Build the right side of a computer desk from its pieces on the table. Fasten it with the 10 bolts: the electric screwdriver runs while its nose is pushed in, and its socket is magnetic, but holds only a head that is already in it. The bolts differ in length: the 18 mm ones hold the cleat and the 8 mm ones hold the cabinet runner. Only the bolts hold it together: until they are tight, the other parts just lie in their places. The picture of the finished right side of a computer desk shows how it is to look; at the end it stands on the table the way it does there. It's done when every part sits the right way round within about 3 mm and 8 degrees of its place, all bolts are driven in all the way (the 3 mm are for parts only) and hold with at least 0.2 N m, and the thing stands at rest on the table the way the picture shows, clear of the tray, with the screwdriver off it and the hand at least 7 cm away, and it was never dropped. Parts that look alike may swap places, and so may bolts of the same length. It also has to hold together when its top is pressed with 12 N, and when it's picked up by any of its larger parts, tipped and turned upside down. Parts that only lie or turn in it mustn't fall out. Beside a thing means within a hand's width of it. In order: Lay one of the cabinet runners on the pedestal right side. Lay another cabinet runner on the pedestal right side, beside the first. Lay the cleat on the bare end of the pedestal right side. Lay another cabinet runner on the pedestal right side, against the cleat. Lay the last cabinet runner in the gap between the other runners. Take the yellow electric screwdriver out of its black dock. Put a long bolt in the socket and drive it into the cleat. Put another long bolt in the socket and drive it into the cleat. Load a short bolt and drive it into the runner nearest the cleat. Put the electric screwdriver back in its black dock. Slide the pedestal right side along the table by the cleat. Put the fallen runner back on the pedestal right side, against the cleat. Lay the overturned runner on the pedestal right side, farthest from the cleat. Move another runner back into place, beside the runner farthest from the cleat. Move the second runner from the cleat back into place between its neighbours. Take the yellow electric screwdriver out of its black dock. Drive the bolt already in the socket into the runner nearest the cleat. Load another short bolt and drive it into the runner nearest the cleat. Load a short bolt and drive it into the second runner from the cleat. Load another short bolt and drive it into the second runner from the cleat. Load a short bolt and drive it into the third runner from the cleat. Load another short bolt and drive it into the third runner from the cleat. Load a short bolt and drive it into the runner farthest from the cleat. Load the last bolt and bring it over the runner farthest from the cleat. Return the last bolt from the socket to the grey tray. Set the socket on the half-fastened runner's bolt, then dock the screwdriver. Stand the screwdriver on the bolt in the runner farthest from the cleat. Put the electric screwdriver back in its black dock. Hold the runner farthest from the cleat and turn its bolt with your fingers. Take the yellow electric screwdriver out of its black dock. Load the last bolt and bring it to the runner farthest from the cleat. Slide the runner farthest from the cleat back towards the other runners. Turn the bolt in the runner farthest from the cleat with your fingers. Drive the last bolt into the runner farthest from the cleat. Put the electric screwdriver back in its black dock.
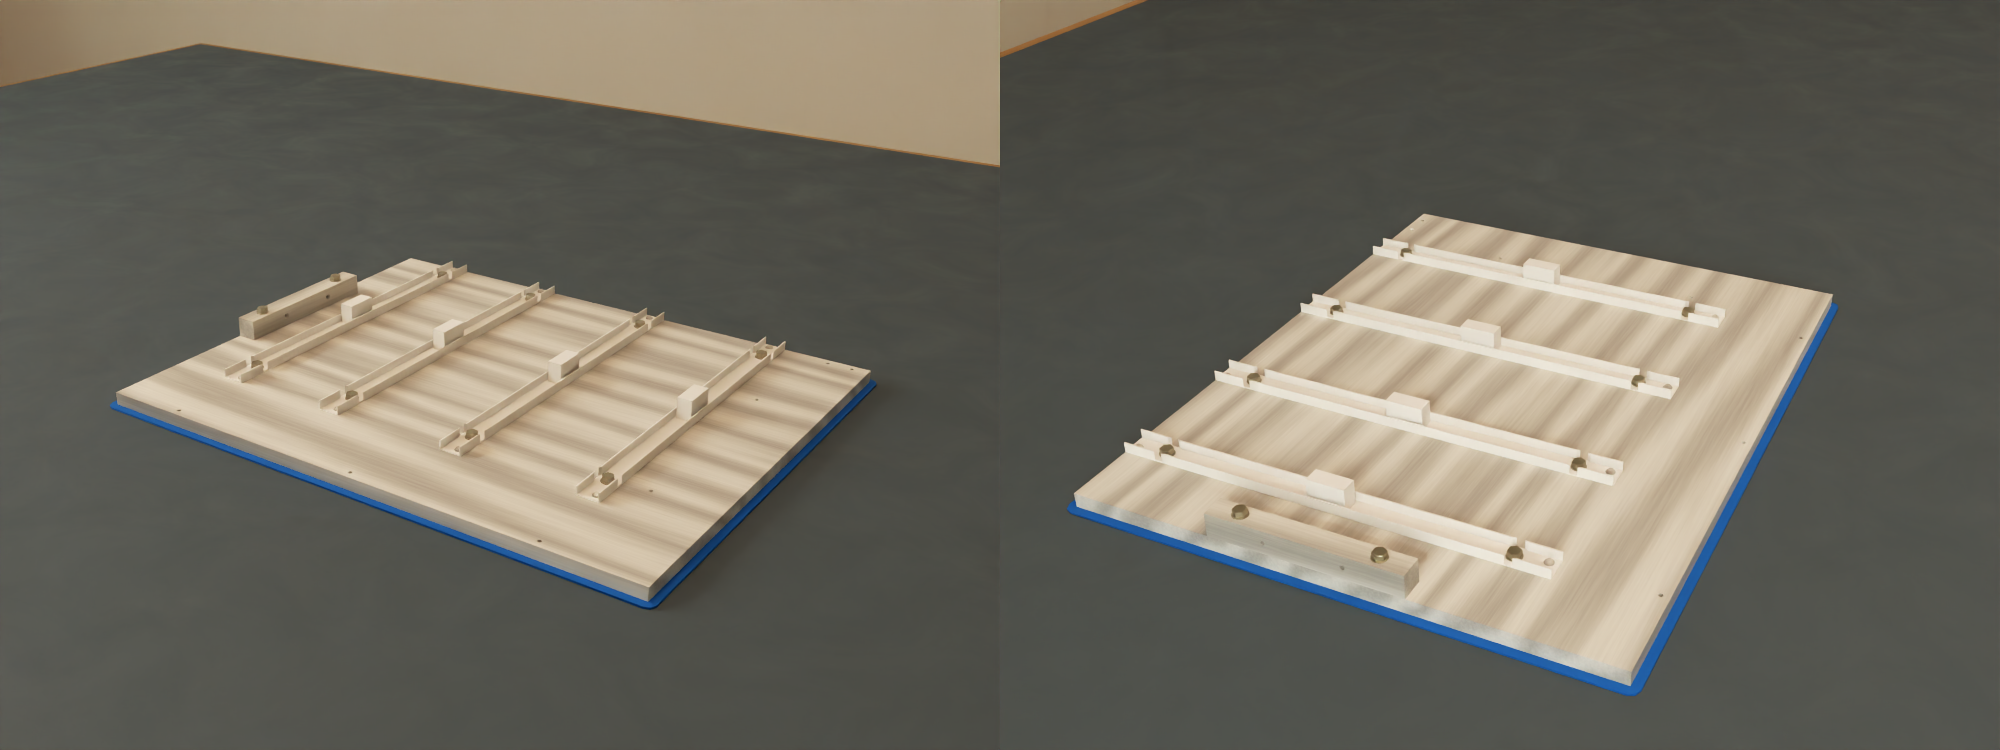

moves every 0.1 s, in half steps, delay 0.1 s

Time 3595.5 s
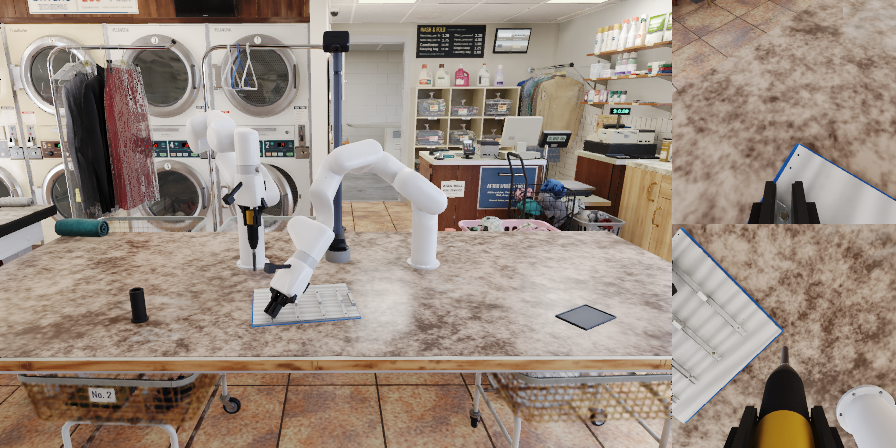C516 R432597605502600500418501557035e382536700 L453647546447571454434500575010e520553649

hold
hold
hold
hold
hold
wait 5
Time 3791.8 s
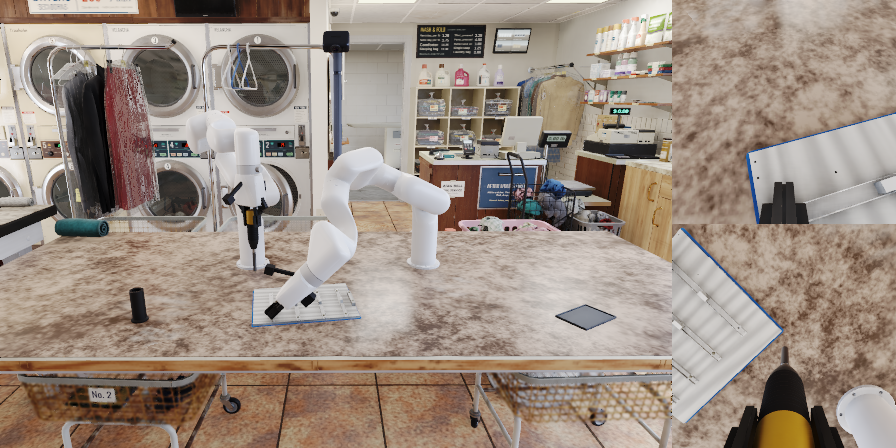C516 R432597605502600500418501557035e382536700 L453648546430571508511501599000e519564637

L500496500500500500510
L498494500500498500500
L498496500500486500500e501484513
L498498500500472500500
L500500502500464500500
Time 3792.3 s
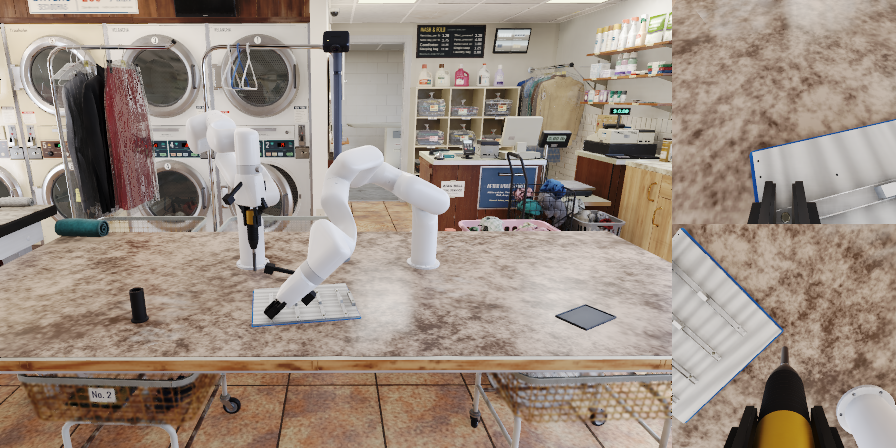C516 R432597605502600500418501557035e382536700 L453647546429571503504500600010e520562638

L500500500500462500500
L501500496500462500500
L502500499500462500500
L500498502500462500500
L500500500498466500500
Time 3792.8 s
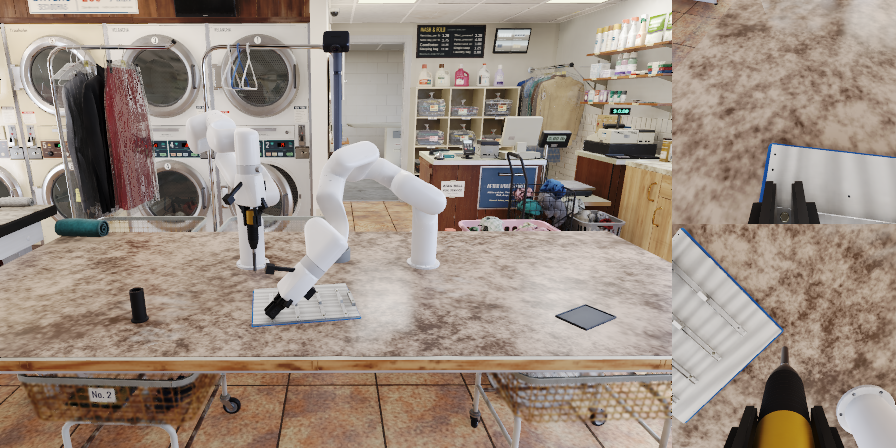C516 R432597605502600500418501557035e382536700 L453647546433571476466499594010e517559651

L500500500498478500500
hold
hold
hold
hold
hold
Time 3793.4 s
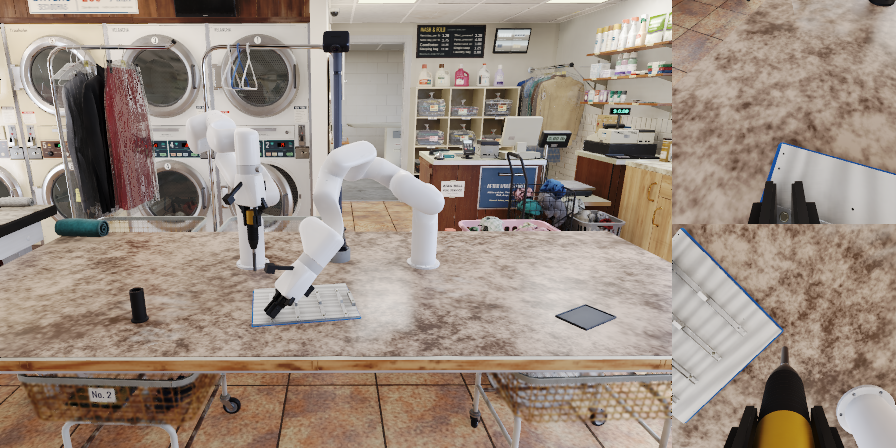C516 R432597605502600500418501557035e382536700 L453647546436571470457500590010e516559654

hold
L500500500500500500490
L500502500
hold
L500502500
L500502500
